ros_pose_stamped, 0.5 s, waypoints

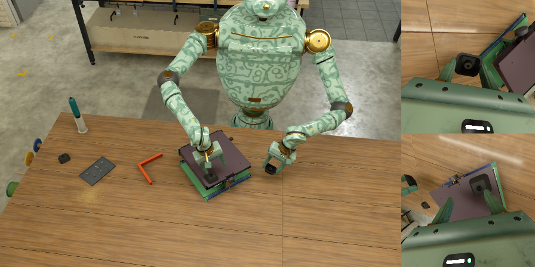R 557 -140 161, -9 26 -96, 46 -84 -27, 70. L 484 97 98, 14 -37 -92, -21 -92 34, 51. Base. Camera 1497 -13 1385, -67 -13 -73, -16 99 -3
right_pose: {position: {x: 0.5570, y: -0.1402, z: 0.1608}, orientation: {x: -0.960, y: -0.244, z: 0.014, w: 0.139}}
right_gripper: {position: 0.0700}
left_pose: {position: {x: 0.4844, y: 0.0966, z: 0.0977}, orientation: {x: 0.975, y: -0.093, z: 0.090, w: 0.183}}
left_gripper: {position: 0.0512}
base: {forward: 0.0000, left: 0.0000, turn_left: 0.000}

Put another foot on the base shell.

right_pose: {position: {x: 0.5372, y: -0.1146, z: 0.1906}, orientation: {x: -0.914, y: -0.045, z: 0.118, w: 0.385}}
left_pose: {position: {x: 0.4830, y: 0.0635, z: 0.1435}, orientation: {x: 0.911, y: -0.124, z: 0.185, w: 0.346}}
left_gripper: {position: 0.0414}
base: {forward: 0.0000, left: -0.0001, turn_left: 0.000}
